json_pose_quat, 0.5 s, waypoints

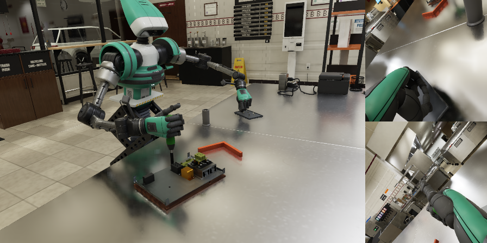R 565 -420 207, 49 87 5, 87 -49 8, 0, tips 66 95 80, 22 46 77, 5 44 77, -11 42 75, -29 45 75. L 532 267 14, 0 0 -100, -60 80 0, 0, tips 18 -39 106, 20 -51 108, 7 -44 66, -10 -42 59, -22 -41 53. Base. Camera 1034 -1159 484, -51 80 -32, 85 52 -6
{"right": {"position": [0.565, -0.420, 0.207], "rotation": [0.341, -0.582, -0.370, -0.639], "gripper": 0.000, "thumb": [0.066, 0.095, 0.080], "index": [0.022, 0.046, 0.077], "middle": [0.005, 0.044, 0.077], "ring": [-0.011, 0.042, 0.075], "little": [-0.029, 0.045, 0.075]}, "left": {"position": [0.532, 0.267, 0.014], "rotation": [0.000, 0.317, -0.949, 0.001], "gripper": 0.000, "thumb": [0.018, -0.039, 0.106], "index": [0.020, -0.051, 0.108], "middle": [0.007, -0.044, 0.066], "ring": [-0.010, -0.042, 0.059], "little": [-0.022, -0.041, 0.053]}, "base": [0.000, 0.000, 0.000]}

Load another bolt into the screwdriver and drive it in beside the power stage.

{"right": {"position": [0.574, -0.364, 0.236], "rotation": [0.422, -0.581, -0.371, -0.589], "thumb": [0.064, 0.095, 0.080], "index": [0.022, 0.046, 0.074], "middle": [0.005, 0.045, 0.073], "ring": [-0.012, 0.042, 0.072], "little": [-0.029, 0.045, 0.074]}, "left": {"position": [0.526, 0.215, 0.070], "rotation": [-0.071, 0.264, -0.962, 0.021], "thumb": [0.018, -0.042, 0.105], "index": [0.020, -0.049, 0.105], "middle": [0.007, -0.044, 0.065], "ring": [-0.010, -0.042, 0.058], "little": [-0.021, -0.041, 0.053]}}
